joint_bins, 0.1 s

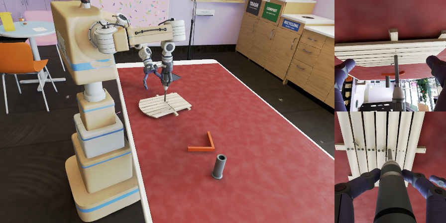R joints 98 16 -108 95 -71 3 78, 403 -150 148, 4 3 -100, 0 100 3, 25, tips 0 -20 145, 0 22 146. L joints 78 15 -118 79 -17 14 -25, 394 -27 74, -3 -71 -70, 100 -5 1, 109, tips 0 63 146, 0 -62 147. Torso joints 526. Base. Camera -248 -1185 758, 45 70 -56, 86 -51 6

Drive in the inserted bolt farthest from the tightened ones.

128 128 128 128 128 128 128 22 128 128 128 128 128 128 128 128 128 128 128 128 128 220 128 128 128 128 128 128 128 128 128 128
